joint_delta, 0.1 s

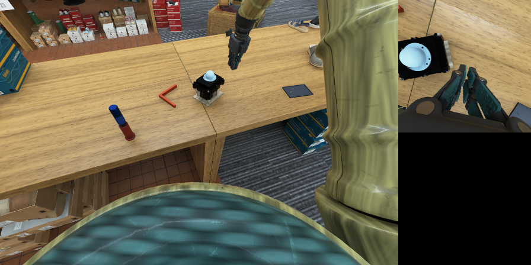R joints 130 -6 1 78 9 -44 -25, 923 -127 174, 14 6 -99, 42 -91 0, 6. Torso joints 576. Base. Camera 124 4 655, 59 3 -81, 6 -100 0

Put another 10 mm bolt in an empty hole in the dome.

R475445481422512385591499 B500500500
